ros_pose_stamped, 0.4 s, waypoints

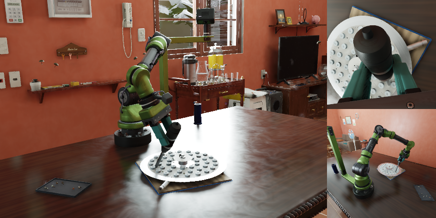R 453 -150 910, 23 32 -92, 26 -93 -26, 37. Camera 1256 -786 1228, -77 60 -21, 62 79 -3
pose: {position: {x: 0.4535, y: -0.1505, z: 0.9105}, orientation: {x: -0.972, y: -0.113, z: -0.138, w: 0.151}}
gripper: {position: 0.0367}

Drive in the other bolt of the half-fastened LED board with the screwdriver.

pose: {position: {x: 0.4566, y: -0.1514, z: 0.9139}, orientation: {x: -0.972, y: -0.113, z: -0.137, w: 0.151}}
gripper: {position: 0.0000}
